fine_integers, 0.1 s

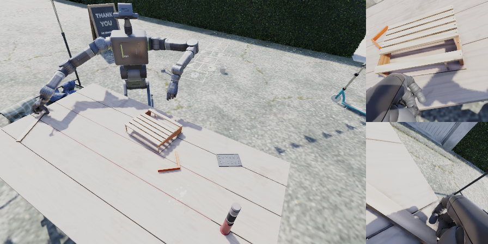R 412 -689 5, 0 0 -100, -18 -98 0, 23, tips 16 21 108, 16 74 108, 6 44 69, -10 40 65, -21 39 58. L 481 267 128, -25 -7 -97, -91 37 20, 21, tips 16 -21 107, 17 -72 108, 6 -44 74, -10 -40 66, -21 -39 60. Base. Camera 1724 85 948, -74 18 -65, 20 98 5
41247,-68883,544,31262,-2856,-46,2274,1572,2129,10755,1644,7389,10800,627,4417,6947,-978,4040,6459,-2097,3930,5818,48128,26692,12804,16339,-23855,-1148,2148,1633,-2139,10672,1656,-7208,10802,617,-4366,7399,-978,-4045,6570,-2131,-3925,5965,0,0,0

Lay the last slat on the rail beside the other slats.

41022,-69154,298,31264,-2873,-45,2768,1572,1729,10655,1632,7584,10814,627,4317,7447,-986,4049,6552,-2086,3947,5931,48116,26714,12802,16330,-23846,-1140,2154,1645,-2182,10670,1650,-7211,10797,618,-4367,7390,-978,-4044,6574,-2118,-3925,5976,2,3,-1
